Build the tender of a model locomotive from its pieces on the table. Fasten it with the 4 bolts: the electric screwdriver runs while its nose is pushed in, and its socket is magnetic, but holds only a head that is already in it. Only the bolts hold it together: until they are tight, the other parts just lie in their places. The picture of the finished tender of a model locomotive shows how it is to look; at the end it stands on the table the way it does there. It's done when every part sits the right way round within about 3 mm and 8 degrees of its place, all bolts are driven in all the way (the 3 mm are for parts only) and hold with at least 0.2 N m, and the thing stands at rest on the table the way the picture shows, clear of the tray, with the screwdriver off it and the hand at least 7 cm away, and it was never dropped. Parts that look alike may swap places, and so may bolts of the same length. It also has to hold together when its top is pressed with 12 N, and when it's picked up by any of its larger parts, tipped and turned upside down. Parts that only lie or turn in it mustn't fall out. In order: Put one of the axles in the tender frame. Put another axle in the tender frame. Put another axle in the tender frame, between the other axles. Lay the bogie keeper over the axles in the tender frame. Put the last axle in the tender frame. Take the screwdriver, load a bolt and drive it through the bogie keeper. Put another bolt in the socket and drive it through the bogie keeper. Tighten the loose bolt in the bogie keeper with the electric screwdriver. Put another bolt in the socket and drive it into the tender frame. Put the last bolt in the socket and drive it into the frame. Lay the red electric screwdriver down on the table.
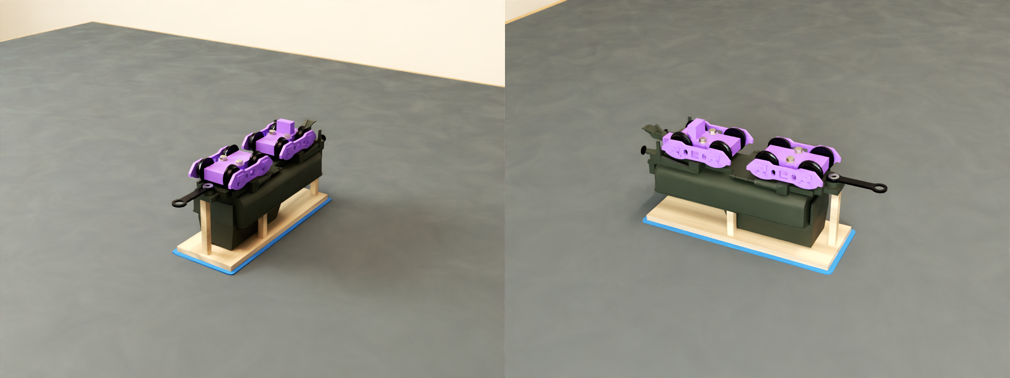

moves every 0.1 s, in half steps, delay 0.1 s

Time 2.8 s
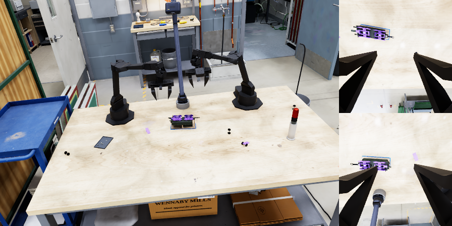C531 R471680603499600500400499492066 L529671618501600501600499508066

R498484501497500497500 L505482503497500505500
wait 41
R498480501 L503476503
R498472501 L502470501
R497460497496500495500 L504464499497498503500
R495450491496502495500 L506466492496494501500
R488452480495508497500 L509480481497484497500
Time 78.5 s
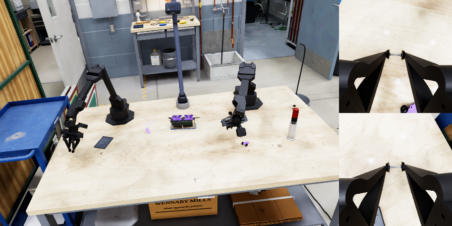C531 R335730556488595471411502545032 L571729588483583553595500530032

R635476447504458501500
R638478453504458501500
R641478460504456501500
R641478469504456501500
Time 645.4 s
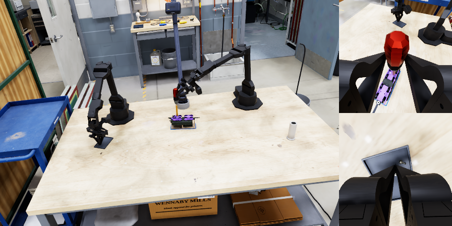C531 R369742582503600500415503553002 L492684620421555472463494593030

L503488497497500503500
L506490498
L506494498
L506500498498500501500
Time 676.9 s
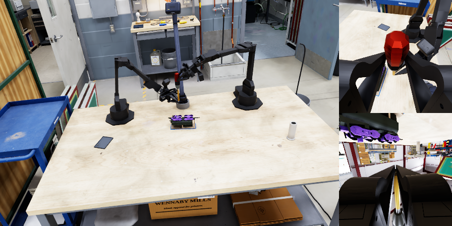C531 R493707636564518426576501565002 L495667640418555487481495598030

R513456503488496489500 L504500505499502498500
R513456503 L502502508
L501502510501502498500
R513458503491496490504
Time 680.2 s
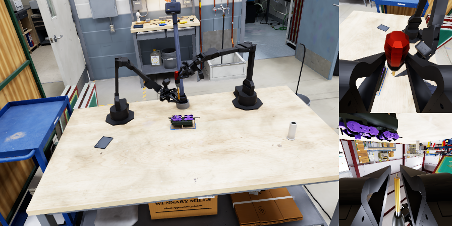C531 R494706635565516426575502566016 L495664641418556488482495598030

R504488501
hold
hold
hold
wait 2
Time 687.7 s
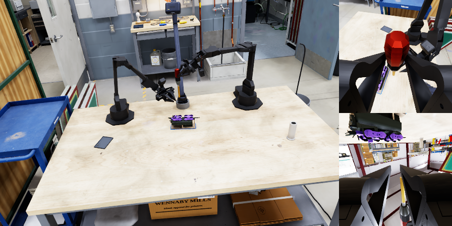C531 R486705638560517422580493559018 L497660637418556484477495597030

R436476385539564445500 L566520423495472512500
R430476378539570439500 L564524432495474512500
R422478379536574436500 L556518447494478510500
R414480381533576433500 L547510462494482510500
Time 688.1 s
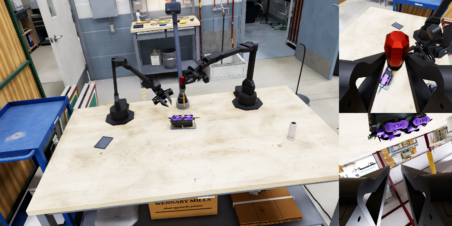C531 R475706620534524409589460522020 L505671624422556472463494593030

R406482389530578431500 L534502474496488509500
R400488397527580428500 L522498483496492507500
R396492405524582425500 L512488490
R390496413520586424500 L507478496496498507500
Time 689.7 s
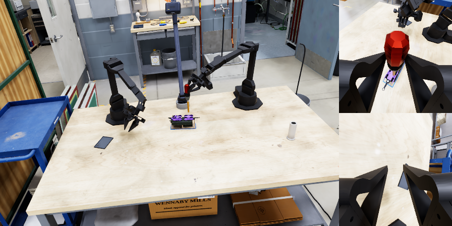C531 R408720582445574461421438493024 L510679619424556467457494590030

R422498495470612444500
R426498496469612449500
R429500497470614452500
R431504497471616456503
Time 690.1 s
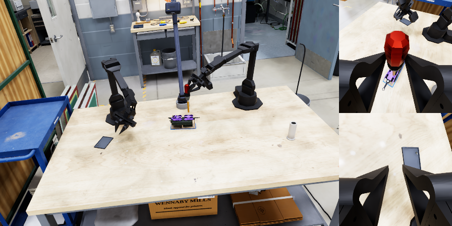C531 R396723583449584482419460543024 L510679619424556467457494590030

R436506495472616460500
R440508492473616464500
R440508492474616466500
R440506492474618468500
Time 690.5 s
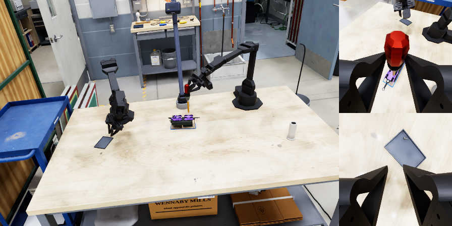C531 R386726584462592499456483588027 L510679619424556467457494590030

R437504491475618470500
R437502489475618472500
R436502487477618471505
R436500487478618473503
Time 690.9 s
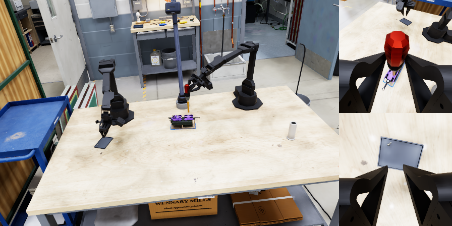C531 R377728584480598507517497598027 L510679619424556467457494590030

R440504488482610474500
R446512492485598477500
R455520496489578482500
R465522495492556488500
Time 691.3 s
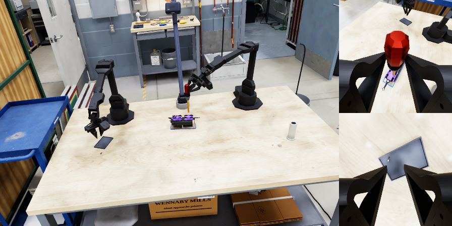C531 R368729583498600505570498571030 L510679619424556467457494590030

R477524498496536493500
R487522499
R494516500
R498510501
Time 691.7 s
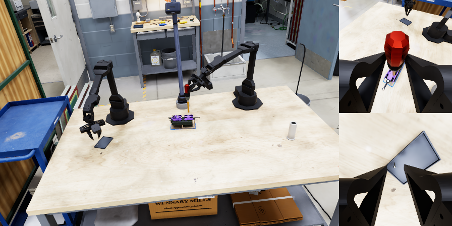C531 R364733583504600502586496551030 L510679619424556467457494590030

hold
hold
hold
hold
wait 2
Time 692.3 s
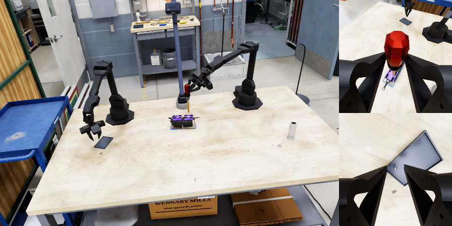C531 R364734583504600502586496551030 L510679619424556467457494590030

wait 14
R499500496498502501493
R501500487496502501500
R503504481
R504508478496500501504
R505512474
R505514474496500501493
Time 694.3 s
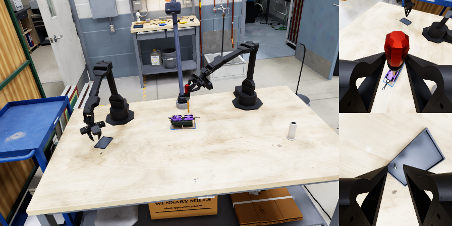C531 R364735582504600501586496551024 L510679619424556467457494590030

R506516477
R507518488498500501493
R507516494500500500496
R504512499
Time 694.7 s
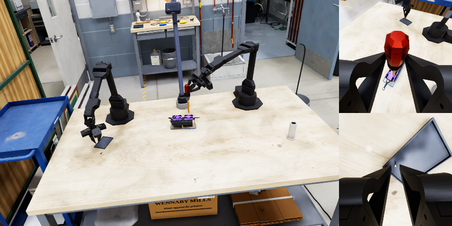C531 R365738580503600501586497551014 L510679619424556467457494590030

hold
hold
hold
hold
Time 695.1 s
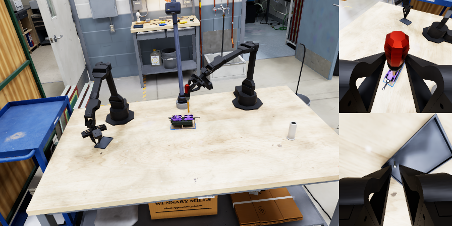C531 R365739580503600501586496551013 L510679619424556467457494590030

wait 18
R499502498
R498504499
R496506499
R496508499
R496510499
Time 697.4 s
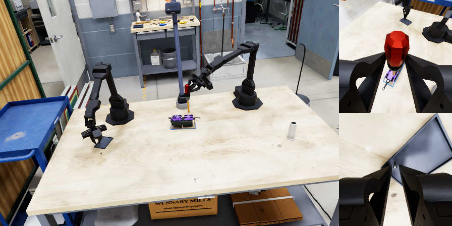C531 R365740580503600501586496551013 L510679619424556467457494590030

R498512501
R498510501
hold
hold
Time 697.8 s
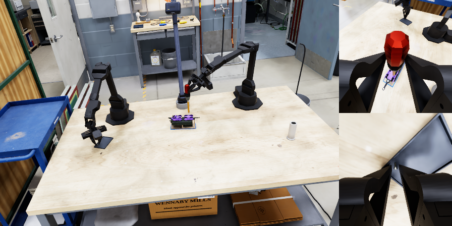C531 R365741580504600501586496551013 L510679619424556467457494590030

hold
R498502501
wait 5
R498500501498500501497
hold
R498500501500500500497
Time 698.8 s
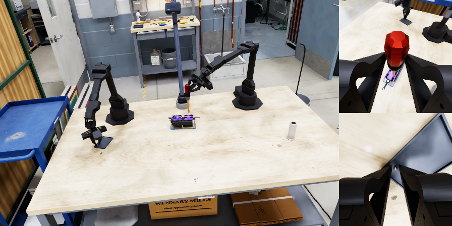C531 R365742580504600501586496551012 L510679619424556467457494590030

R498500499500500500497
hold
R498500499500500500497
hold
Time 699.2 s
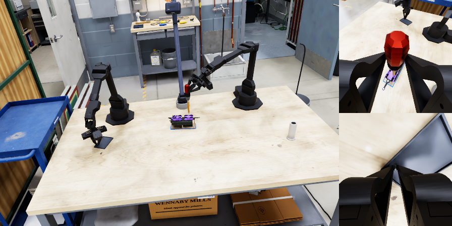C531 R365742580504600501586496551006 L510679619424556467457494590030

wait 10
R498496499498500501500
R498486492496500501500
R499476490494500502500
R504474493
R508472498
R512472497
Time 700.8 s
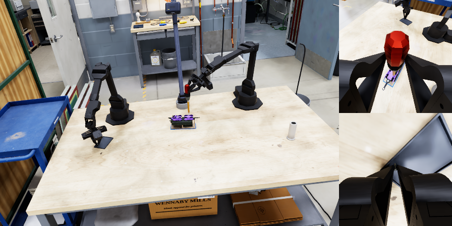C531 R365742580504600502586496551006 L510679619424556467457494590030

R513472496
R515476494
R514482492492500502500
R513490494494500502500
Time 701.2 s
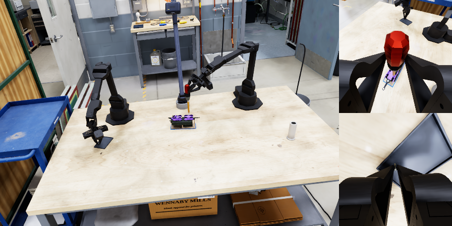C531 R368741580504600502586496550006 L510679619424556467457494590030

R511498495496500501500
R508500498498500501500
R504504499
R502504499500500500500
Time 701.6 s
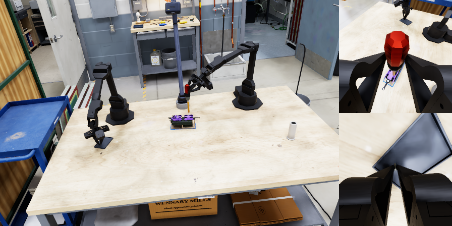C531 R369741580503600501586496551006 L510679619424556467457494590030

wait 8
R501494496498500501500
R498490492496500501500
R497484490494500502500
R496480487492500502507
hold
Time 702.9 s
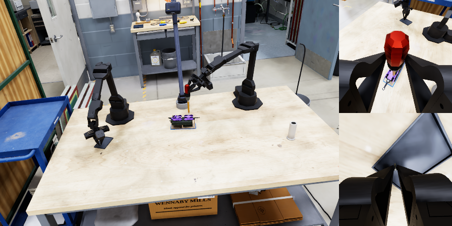C531 R369742580503600501586496551006 L510679619424556467457494590030

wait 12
R497476488
R497470488
R497464488
R496458487
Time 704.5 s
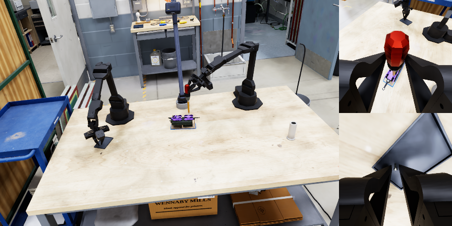C531 R369742580503600502586496551013 L510679619424556467457494590030

R496458485
R495462483
hold
hold
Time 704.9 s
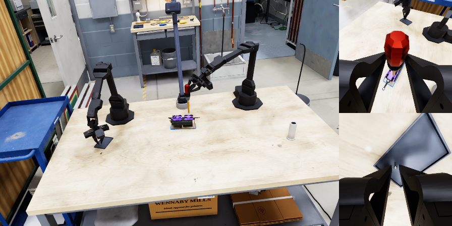C531 R369740580504600502586496551013 L510679619424556467457494590030

hold
hold
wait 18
R495474491492502502503
R493476498492504502500
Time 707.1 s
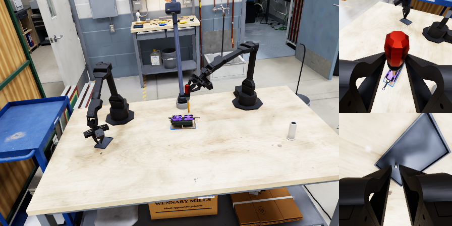C531 R369739580504600502586496551013 L510679619424556467457494590030

R490478507492506502497
R489480512492508502500
R488480510
R490480503492506502500
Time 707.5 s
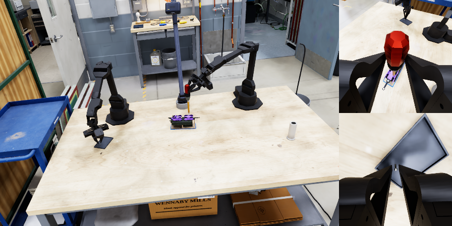C531 R368739582504600502587496549011 L510679619424556467457494590030

hold
hold
hold
hold
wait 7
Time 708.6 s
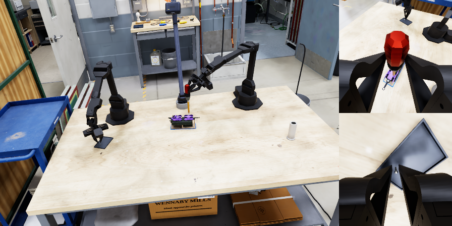C531 R367739583504600501588496547011 L510679619424556467457494590030

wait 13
R498482492
R498486494
R500492494
R501500496
R503506495
R503510497
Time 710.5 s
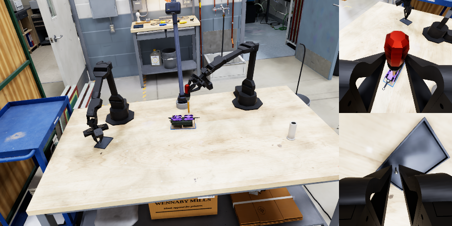C531 R367740583503600500588497547011 L510679619424556467457494590030

R503512497
hold
hold
hold
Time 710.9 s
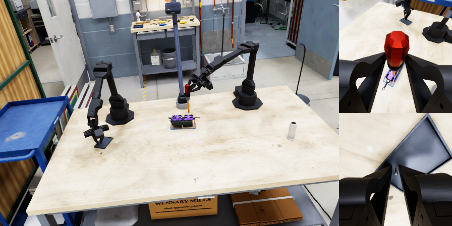C531 R367741582503600498588498547011 L510679619424556467457494590030

hold
hold
hold
hold
hold
hold
hold
R502502499
hold
R502504499
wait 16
R502502499500500500496
hold
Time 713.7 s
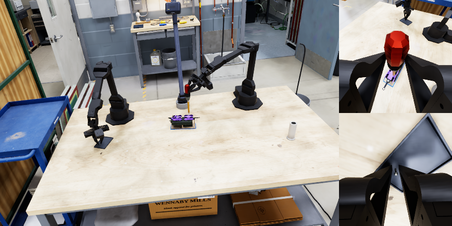C531 R367742582503600498588498547011 L510679619424556467457494590030

R502502499500500500496
R498502499500500500497
hold
R495502497498500501497
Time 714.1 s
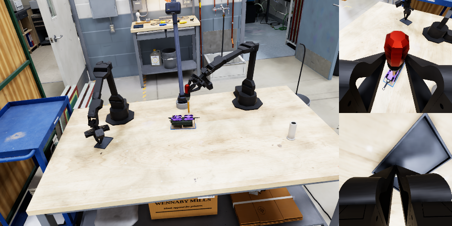C531 R368742583503600499588498547001 L510679619424556467457494590030

hold
hold
R495502497498500501504
hold
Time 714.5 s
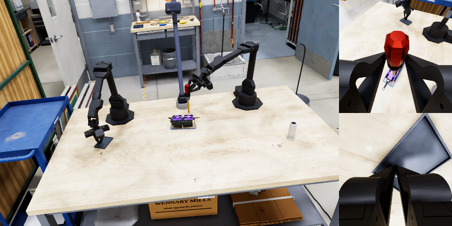C531 R368742582503600499588498547002 L510679619424556467457494590030

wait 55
L499472498
L496478495
L496486495
L496496493
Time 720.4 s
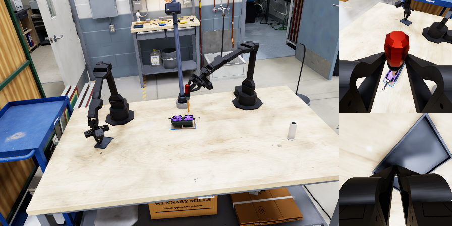C531 R368742582503600499588498547002 L510678619424555467457494590030

L498504492
L500510494
L500504494
hold
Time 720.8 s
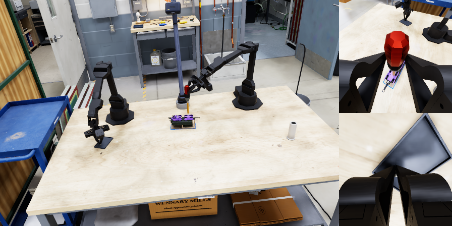C531 R368742582503600499588498547002 L510681619423555467457494590030

hold
hold
hold
hold
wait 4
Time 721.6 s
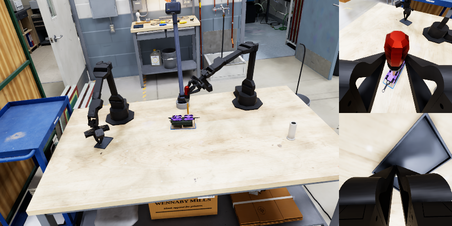C531 R368742582503600499588498547002 L510681619423555467457494590030

hold
hold
hold
hold
hold
hold
R495502497501500502500
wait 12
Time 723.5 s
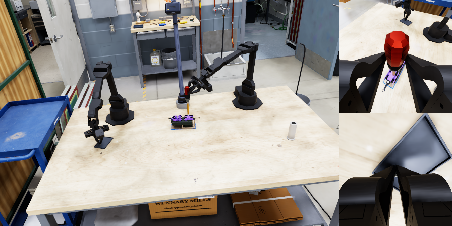C531 R368742582503600499588498547002 L510682619423555467457494590030

hold
hold
hold
hold
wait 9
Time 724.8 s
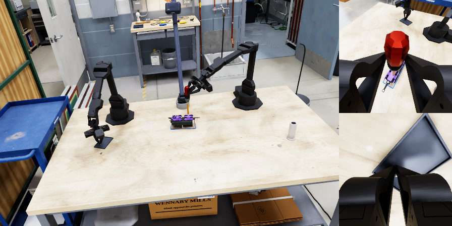C531 R368742582503600499588498547002 L510682618423555467457494590030

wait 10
L501486498
L504486499
hold
L504486499
L503484497
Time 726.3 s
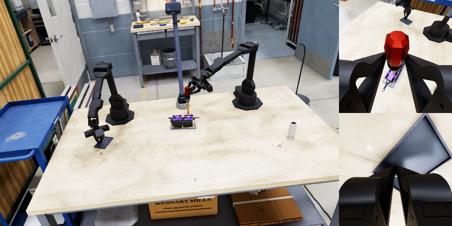C531 R368742582503600499588498547002 L510683619424555467457494590030

L503484497
L503484497
L503484495
L503484495
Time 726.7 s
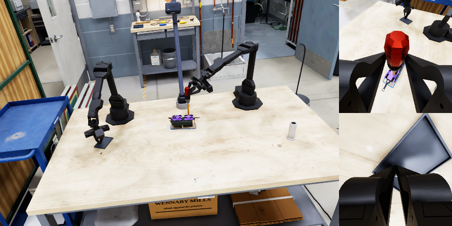C531 R368742582503600499588498547002 L510683619424555467457494590030

L503484495
hold
L501484496
hold
